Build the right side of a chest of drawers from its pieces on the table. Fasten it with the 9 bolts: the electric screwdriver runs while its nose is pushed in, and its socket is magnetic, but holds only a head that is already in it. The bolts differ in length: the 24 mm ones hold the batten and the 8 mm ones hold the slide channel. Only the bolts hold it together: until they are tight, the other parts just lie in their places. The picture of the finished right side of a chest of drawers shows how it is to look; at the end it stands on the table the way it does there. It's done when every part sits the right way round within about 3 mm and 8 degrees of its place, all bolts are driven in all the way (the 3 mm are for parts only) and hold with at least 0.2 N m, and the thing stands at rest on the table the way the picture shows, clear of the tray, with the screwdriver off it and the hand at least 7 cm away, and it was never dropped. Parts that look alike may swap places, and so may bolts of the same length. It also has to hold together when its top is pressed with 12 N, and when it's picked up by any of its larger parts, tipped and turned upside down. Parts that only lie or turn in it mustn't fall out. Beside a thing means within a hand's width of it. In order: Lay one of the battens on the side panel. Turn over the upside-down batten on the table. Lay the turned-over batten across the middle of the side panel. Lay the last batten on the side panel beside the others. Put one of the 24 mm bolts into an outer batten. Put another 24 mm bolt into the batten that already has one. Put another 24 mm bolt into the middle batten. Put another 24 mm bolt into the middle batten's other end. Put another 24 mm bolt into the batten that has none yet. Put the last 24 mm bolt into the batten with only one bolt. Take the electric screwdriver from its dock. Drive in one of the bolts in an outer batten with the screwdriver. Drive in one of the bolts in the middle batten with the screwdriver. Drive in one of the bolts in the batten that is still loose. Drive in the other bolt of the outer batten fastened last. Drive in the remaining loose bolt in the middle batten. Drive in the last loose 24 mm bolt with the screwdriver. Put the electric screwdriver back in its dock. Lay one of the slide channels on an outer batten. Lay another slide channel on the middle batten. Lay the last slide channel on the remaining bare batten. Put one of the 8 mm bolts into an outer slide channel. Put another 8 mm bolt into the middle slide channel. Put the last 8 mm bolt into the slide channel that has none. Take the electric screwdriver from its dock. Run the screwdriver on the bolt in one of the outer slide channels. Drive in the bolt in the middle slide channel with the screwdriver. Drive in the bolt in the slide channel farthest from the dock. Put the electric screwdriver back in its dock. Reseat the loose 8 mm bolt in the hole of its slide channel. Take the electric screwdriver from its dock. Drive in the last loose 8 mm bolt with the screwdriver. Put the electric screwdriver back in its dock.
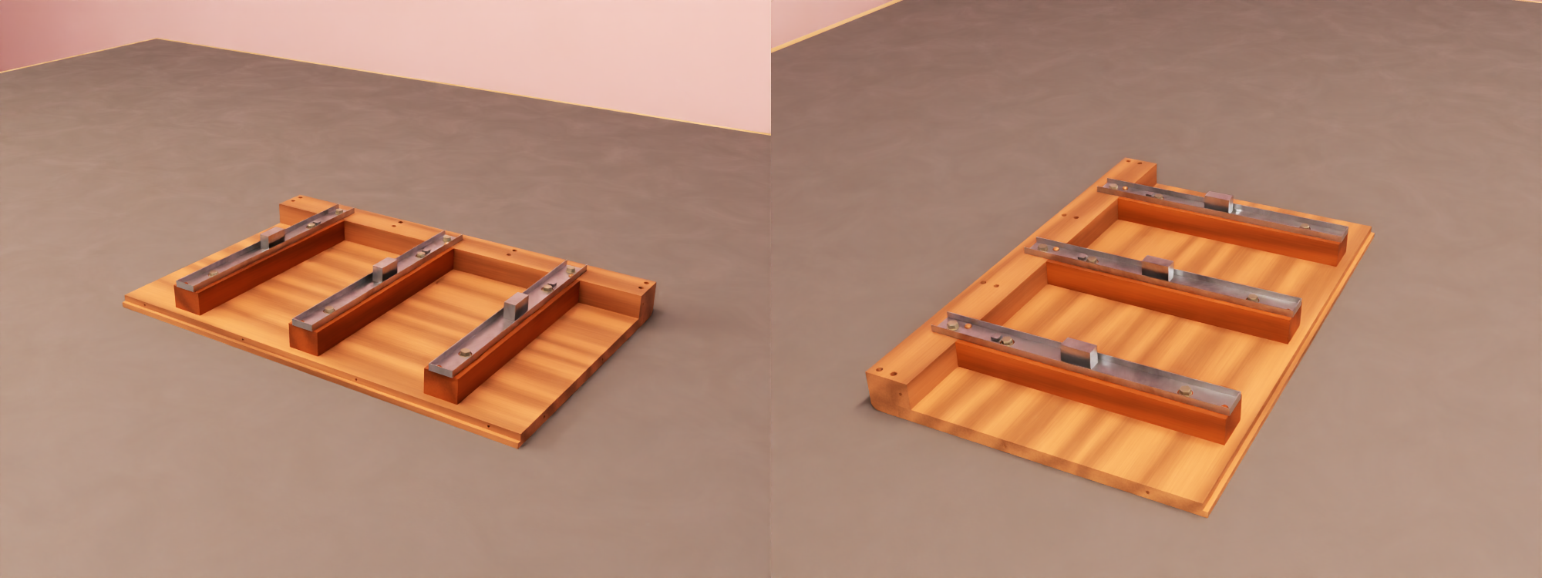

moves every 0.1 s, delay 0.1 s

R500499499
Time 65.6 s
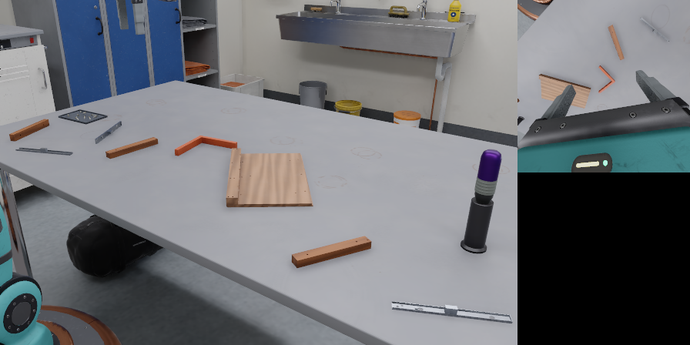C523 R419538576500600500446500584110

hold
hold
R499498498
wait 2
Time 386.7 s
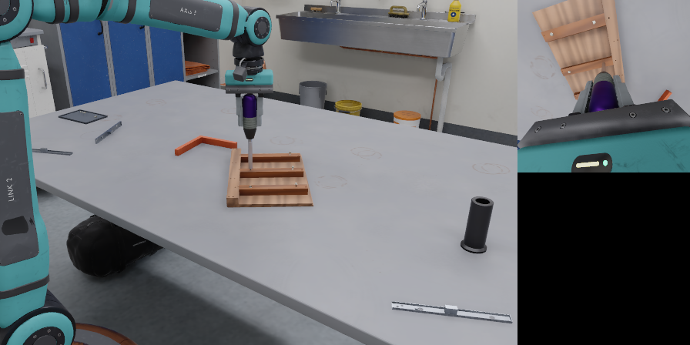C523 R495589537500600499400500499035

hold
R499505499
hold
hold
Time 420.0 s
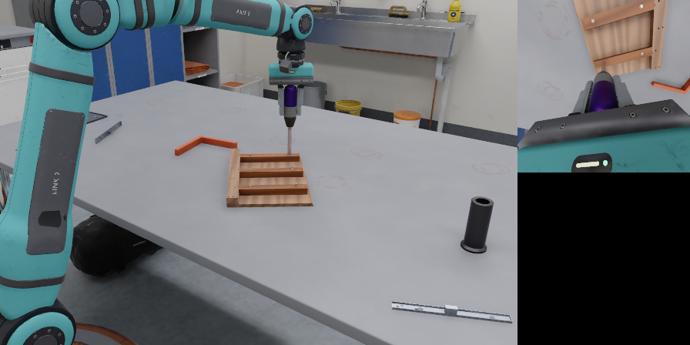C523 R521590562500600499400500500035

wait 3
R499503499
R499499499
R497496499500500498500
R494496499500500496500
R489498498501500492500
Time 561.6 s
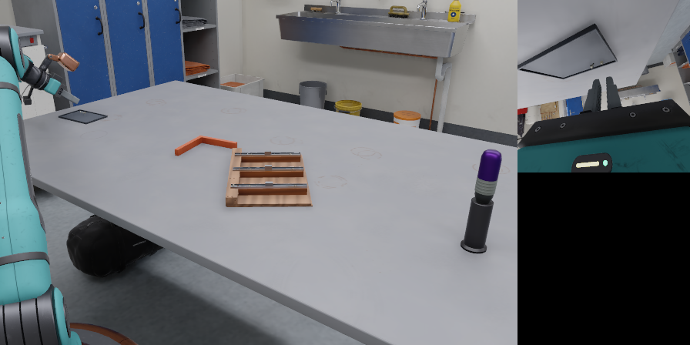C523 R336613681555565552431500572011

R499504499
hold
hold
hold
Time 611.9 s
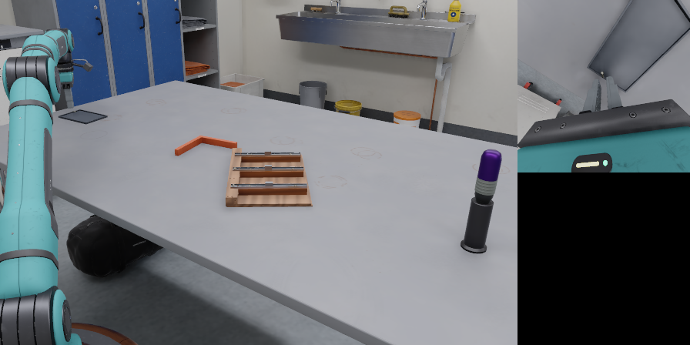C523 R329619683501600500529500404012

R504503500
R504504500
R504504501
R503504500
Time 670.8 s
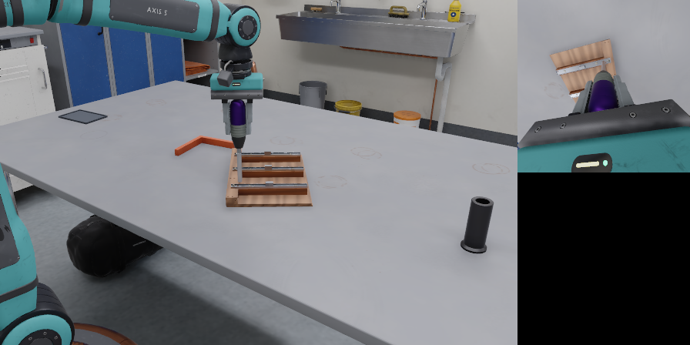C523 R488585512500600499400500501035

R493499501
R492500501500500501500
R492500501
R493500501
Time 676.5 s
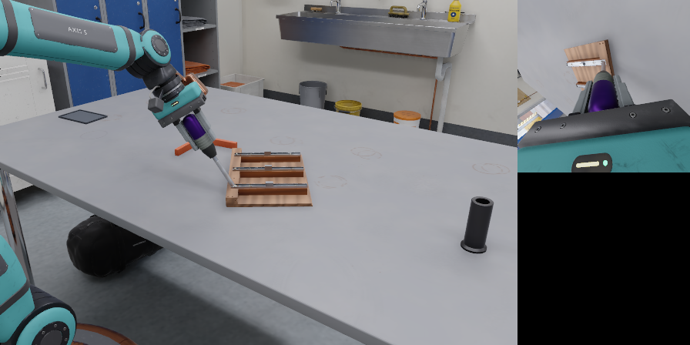C523 R470592513550587499413550500035

R496502500
hold
hold
R500499499
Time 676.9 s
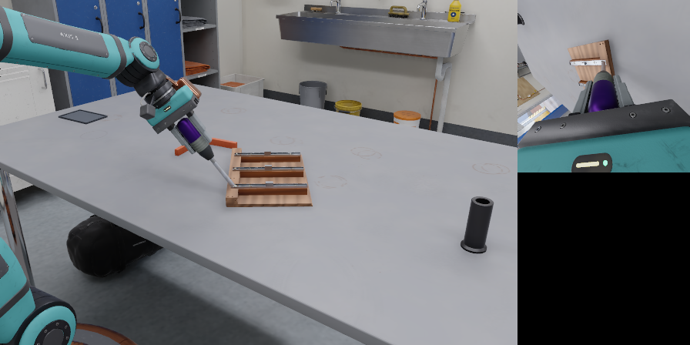C523 R467593513557582499418557500035

R501497499500500502500
R503495499500499505500
R507493500500499509500
R511491500500500513500
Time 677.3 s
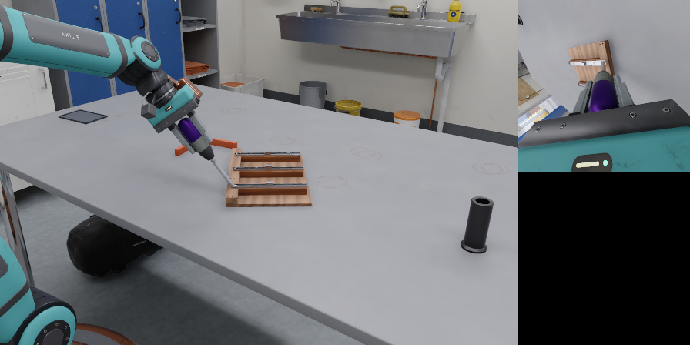C523 R468593513555583499417555500035

R515490500500501516500
R517490500500501517500
R518490500500500518500
R519492500500500518500
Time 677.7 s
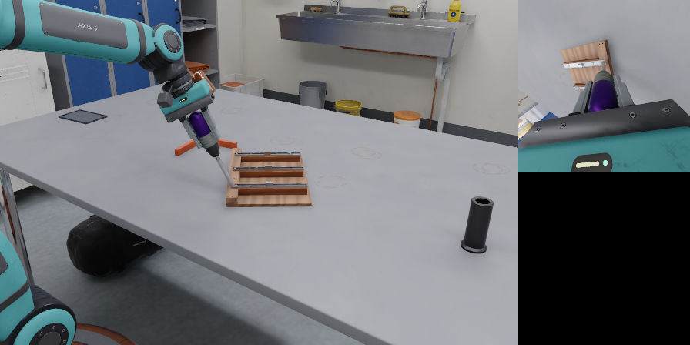C523 R473590513539592499408539500035

R519493500500500518500
R520494499500500518500
R519494499500500517500
R518495499500500516500
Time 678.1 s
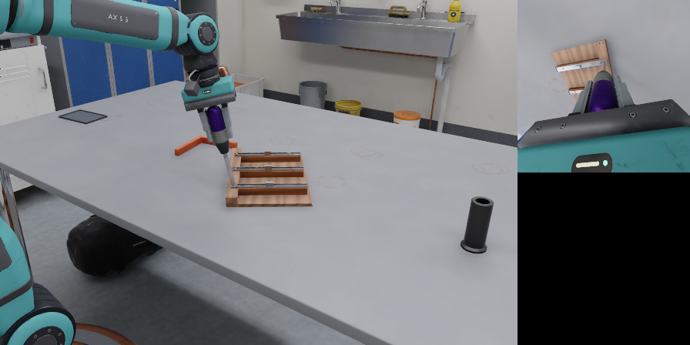C523 R479588513518598499402518500035

R514497500499500512500
R509499499499500508500
R504498499
hold
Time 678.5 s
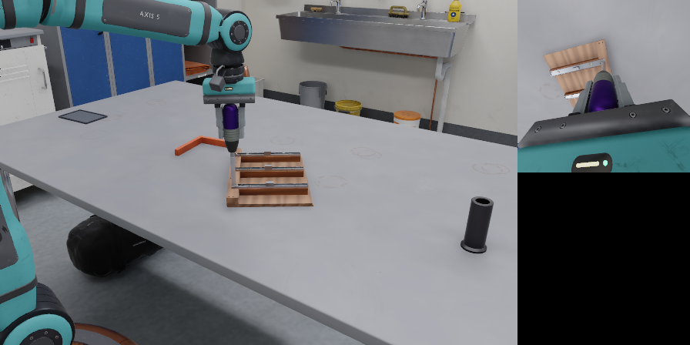C523 R485588513500600499400500499035

hold
hold
hold
hold
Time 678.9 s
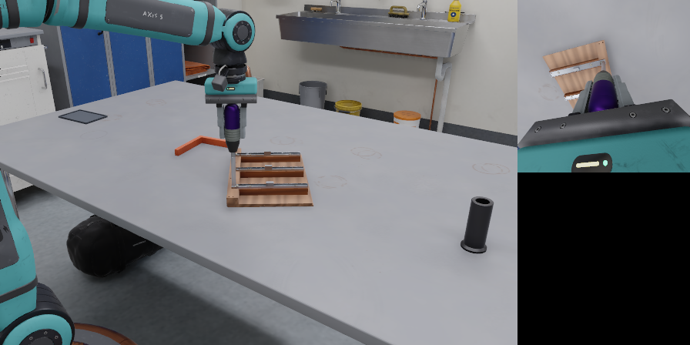C523 R485588513500600499400500500035

hold
hold
hold
hold
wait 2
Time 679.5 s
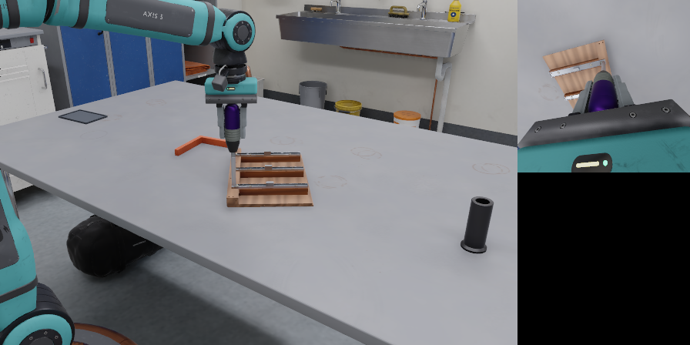C523 R485588513500600499400500500035

hold
hold
hold
hold
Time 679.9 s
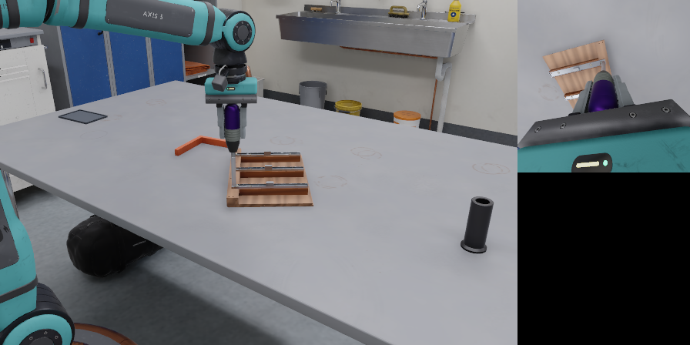C523 R485588513500600499400500500035

hold
hold
hold
R501498499
hold
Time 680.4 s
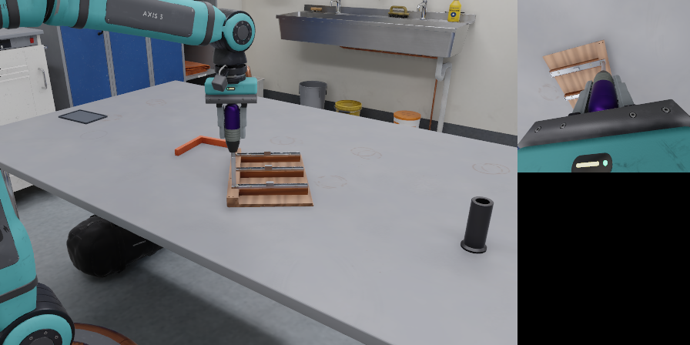C523 R485588513500600499400500500035

hold
R501499499
hold
hold
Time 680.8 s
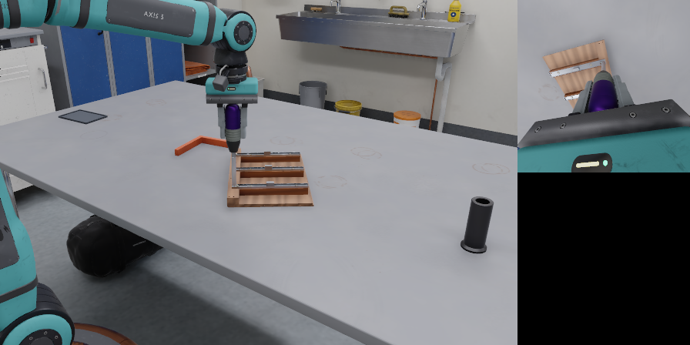C523 R485588513499600499400499500035

R500498499
hold
hold
hold
hold
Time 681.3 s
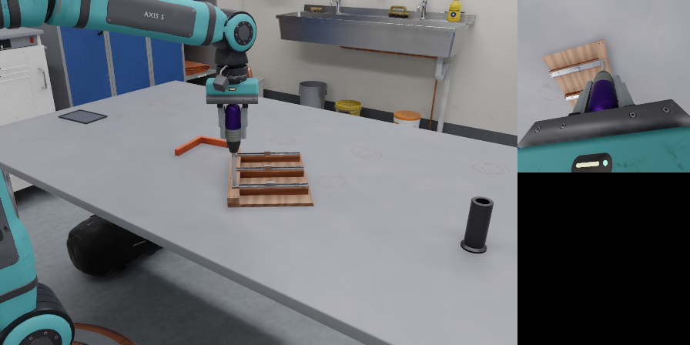C523 R486588513499600499400499500035

hold
hold
hold
hold
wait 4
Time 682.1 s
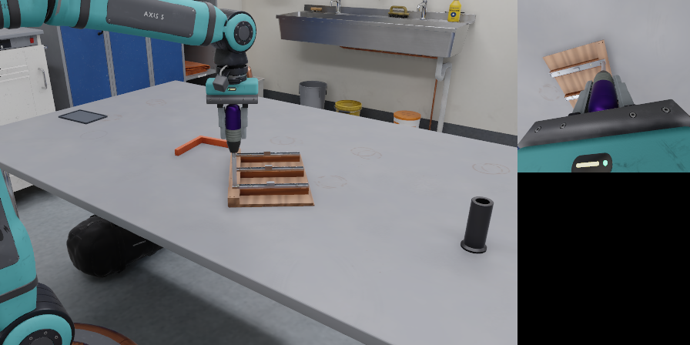C523 R486588513500600499400500500035

hold
hold
hold
R500499499
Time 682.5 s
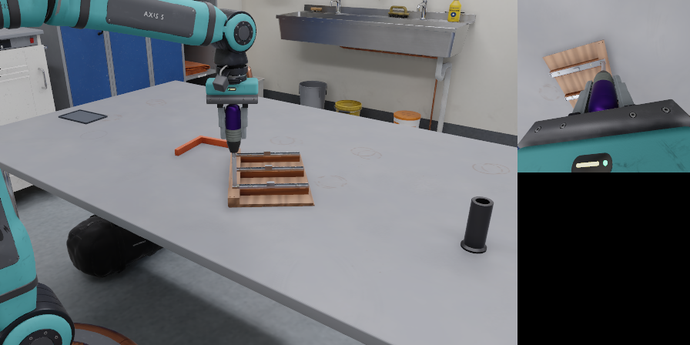C523 R486588513500600499400500500035

R501502499
R501505498
R501507499
R501506499
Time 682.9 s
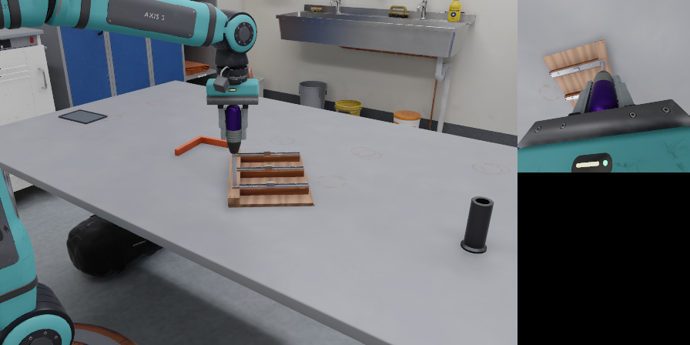C523 R486589513499600499400499500035

hold
R501504499500500498500
hold
R501503499
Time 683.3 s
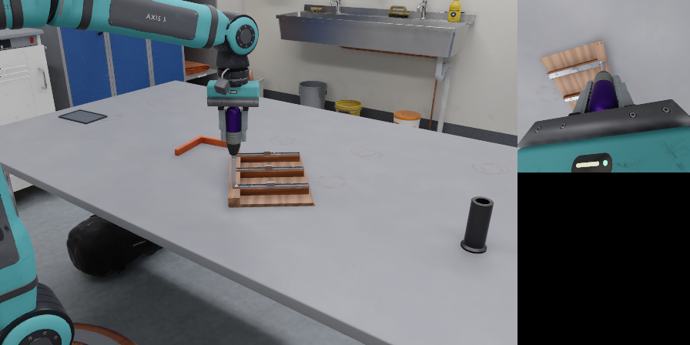C523 R486589513498600499400498500035

R501504499
hold
hold
R499504499
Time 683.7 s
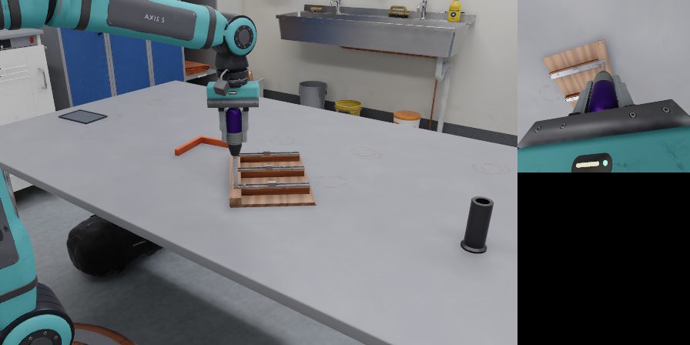C523 R486590512501600499400501500034

hold
R500505500
R499504499
hold
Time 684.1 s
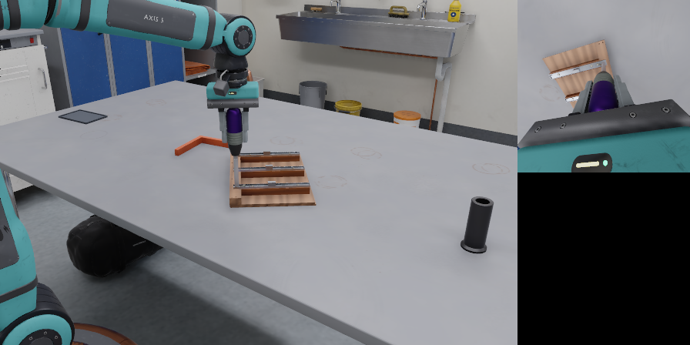C523 R486590512501600499400501500035

R499504499
hold
hold
R499505500
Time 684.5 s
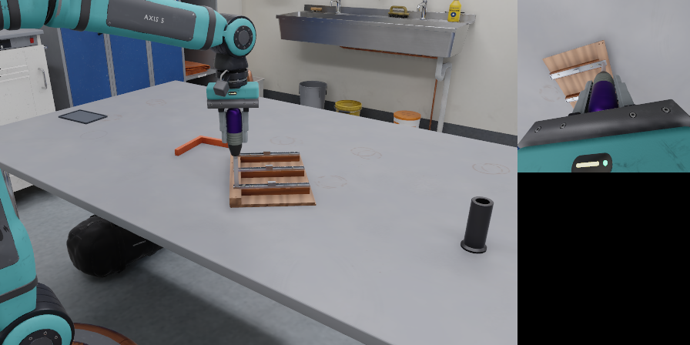C523 R486590512501600499400501500035

hold
hold
hold
hold
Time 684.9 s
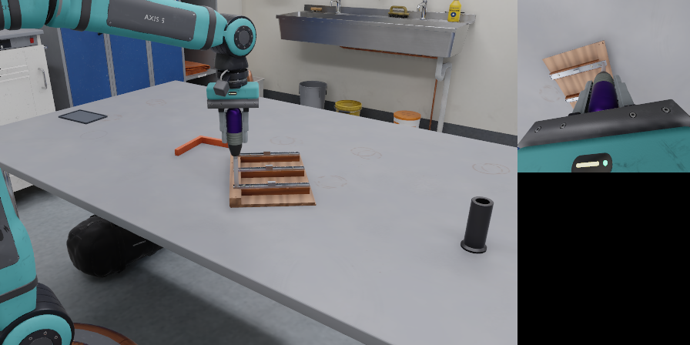C523 R486590512501600499400501500035

hold
hold
hold
hold
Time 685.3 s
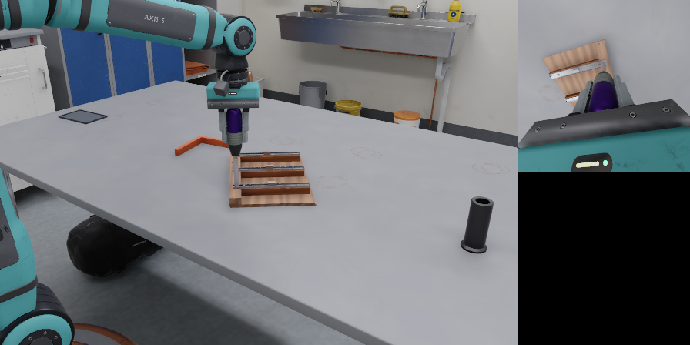C523 R486590512501600499400501500035

hold
hold
hold
hold
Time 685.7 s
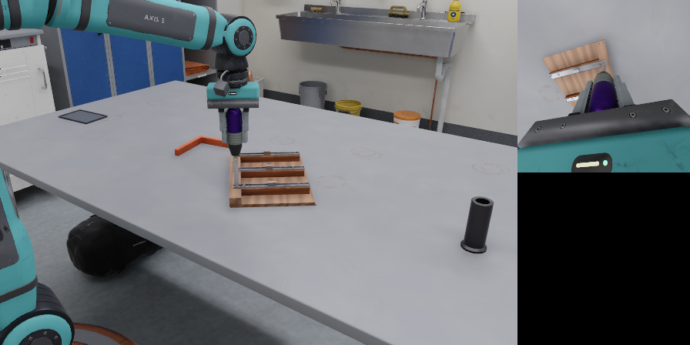C523 R486590512501600499400501500035

hold
hold
hold
hold
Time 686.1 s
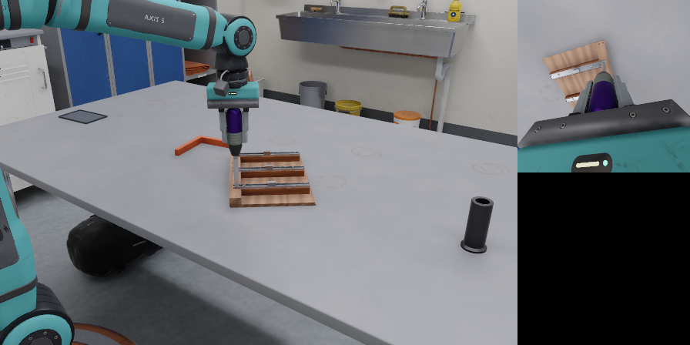C523 R486590512501600499400501500035

hold
hold
hold
hold
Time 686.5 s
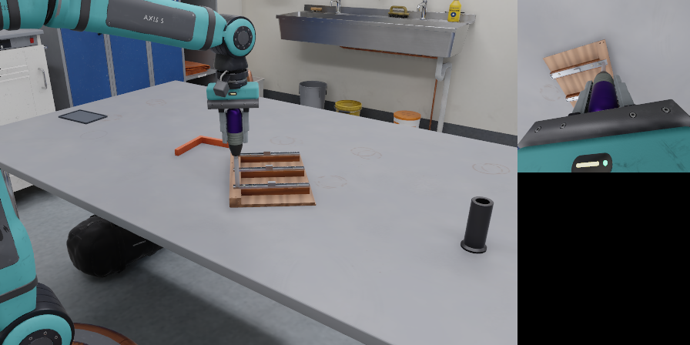C523 R486590512501600499400501499035

hold
hold
R498505499
hold
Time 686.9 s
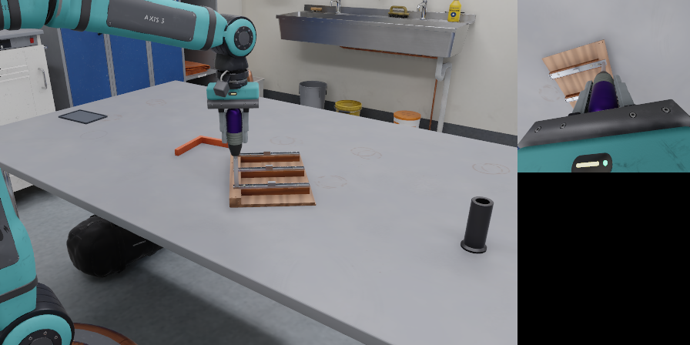C523 R486590512501600499400501500035

hold
hold
hold
hold
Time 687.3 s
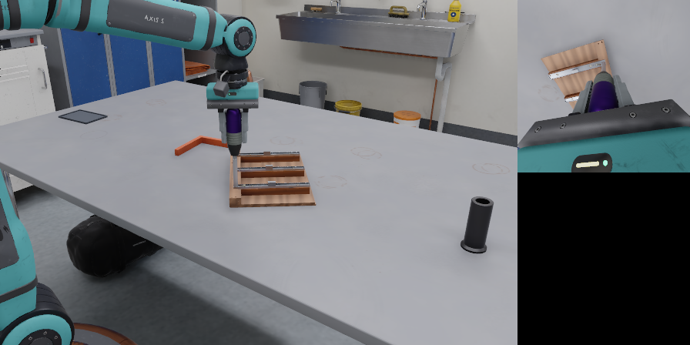C523 R486590512500600499400500500035

R500504499
hold
hold
hold
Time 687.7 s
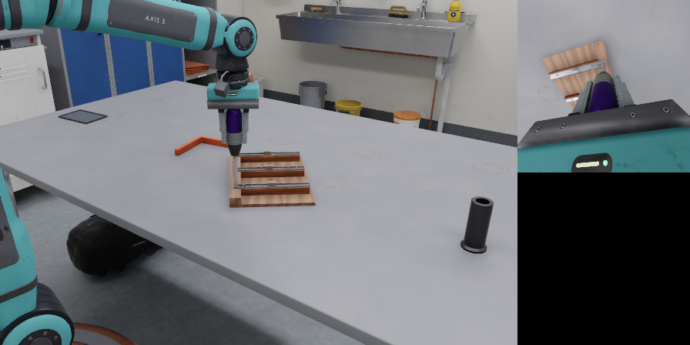C523 R486591512500600499400500500035

hold
hold
hold
hold
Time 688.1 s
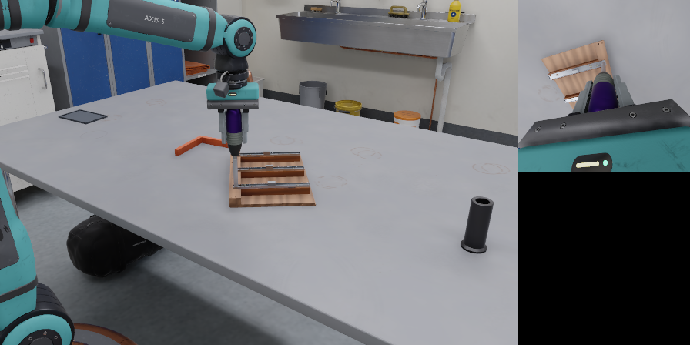C523 R486591512500600499400500500035

R499504500
R499504500
hold
R499504499
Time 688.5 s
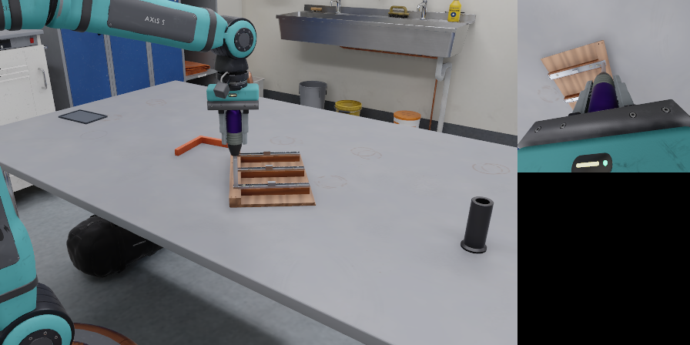C523 R486591512500600499400500500035

hold
R500504499
hold
hold
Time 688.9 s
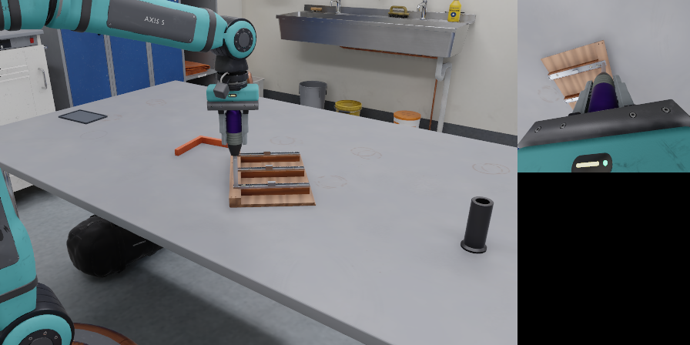C523 R486591512500600499400500500035

R499504500
R499504500
hold
hold
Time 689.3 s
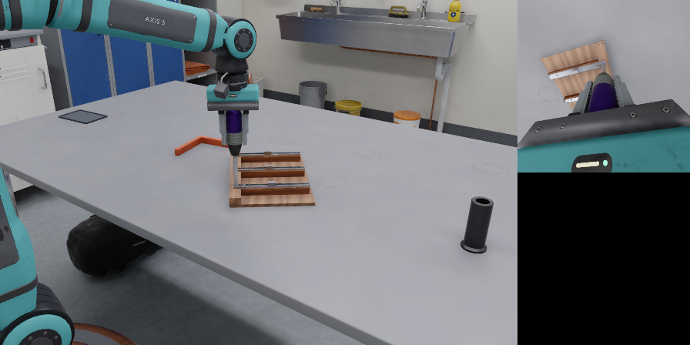C523 R486591512500600499400500500035

hold
hold
hold
hold
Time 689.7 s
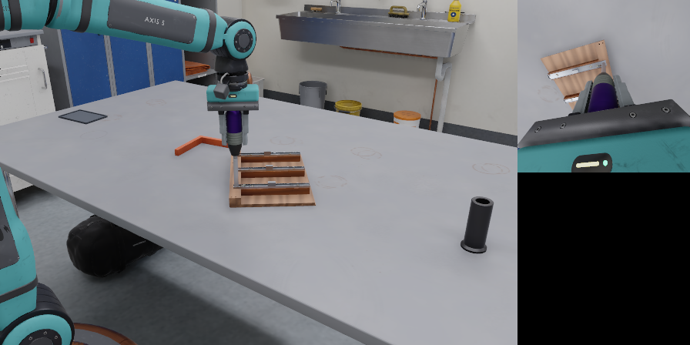C523 R486592512501600499400501499035

R500504500
R500505499
hold
R500505500
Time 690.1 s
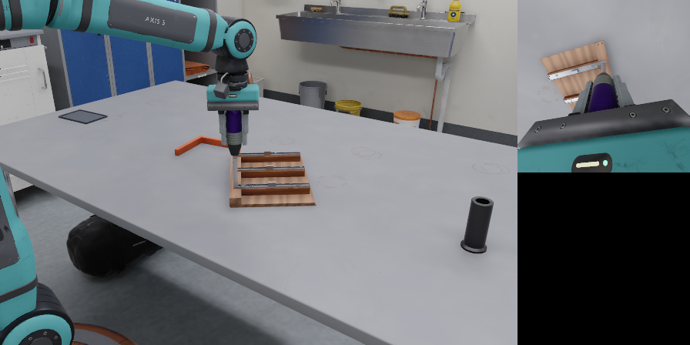C523 R486592512500600499400500500035

hold
hold
hold
hold
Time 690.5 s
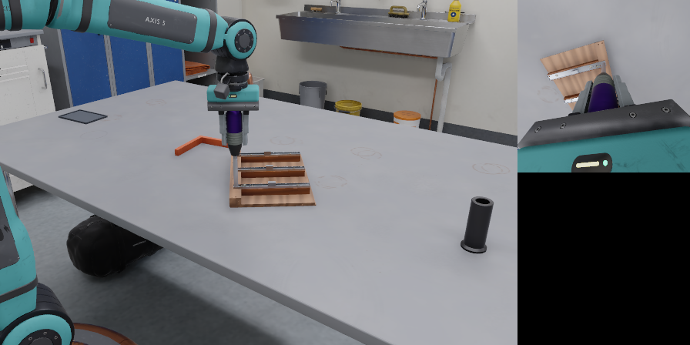C523 R486592512500600499400500500035

R499505499
R499506499501501500500
R499504499
hold
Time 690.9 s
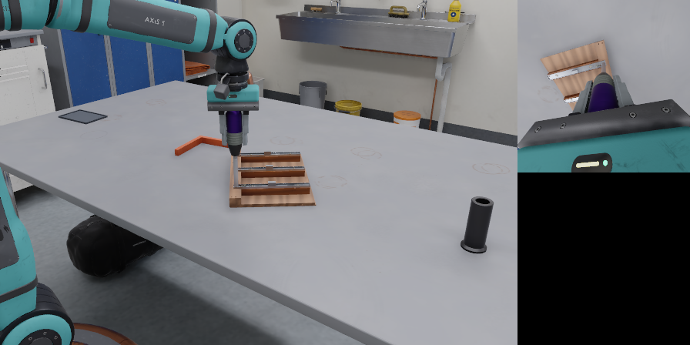C523 R486592512500600500400500500035

hold
hold
R499505500
hold
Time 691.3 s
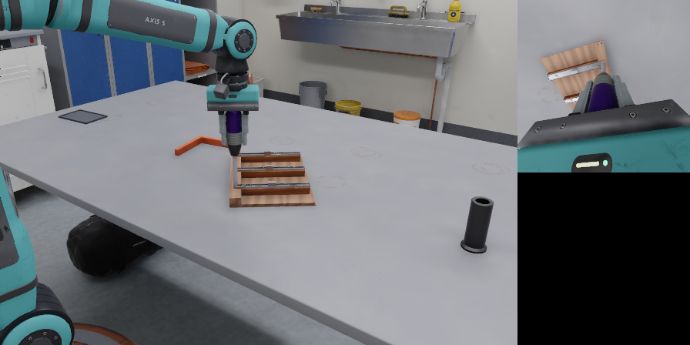C523 R486592512500600500400500500035

hold
hold
hold
hold
